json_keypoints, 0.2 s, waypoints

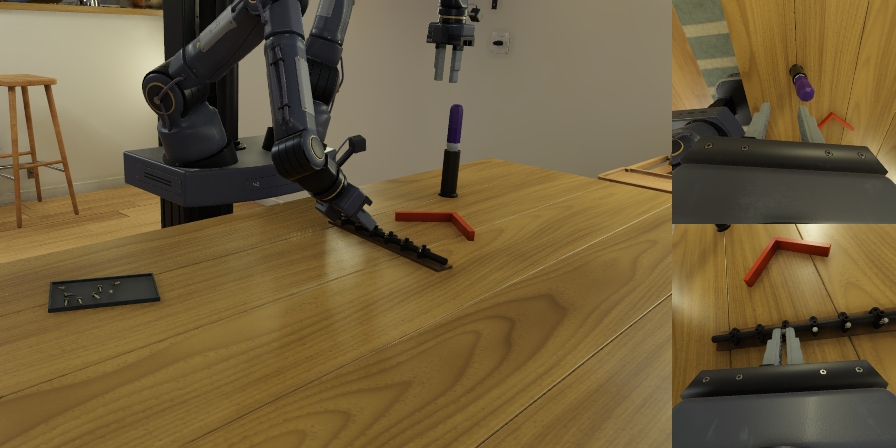R 515 -87 40, 6 77 -64, 98 -17 -11, 6. L 372 338 283, -1 -1 -100, 98 -18 -1, 38. Base. Camera 1264 -976 397, -65 70 -30, 72 69 5
{"right": {"points": [508.5, -179.1, 117.0, 502.7, -85.0, 41.6, 528.0, -89.4, 38.7]}, "left": {"points": [373.1, 339.3, 402.7, 400.7, 333.0, 282.5, 343.2, 343.5, 283.0]}, "base": [0.0, 0.0, 0.000]}

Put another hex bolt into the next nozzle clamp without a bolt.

{"right": {"points": [509.2, -177.6, 114.4, 506.3, -84.1, 38.6, 525.9, -87.5, 36.3]}, "left": {"points": [373.1, 339.4, 402.7, 400.7, 333.2, 282.4, 343.3, 343.6, 282.9]}, "base": [0.0, -0.1, 0.000]}
